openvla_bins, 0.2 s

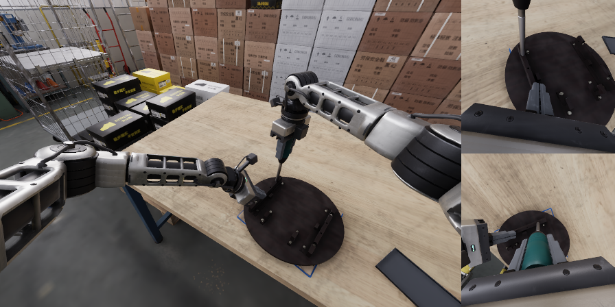R 169 -4 572, 0 76 65, 79 -40 47, 36. L 100 134 596, 68 40 61, 29 62 -73, 1. Base. Head 11 40. Camera 544, 0 -77 -64

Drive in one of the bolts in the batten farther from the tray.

128 129 129 128 128 128 61 128 128 128 128 128 128 12 128 128 128 128 128
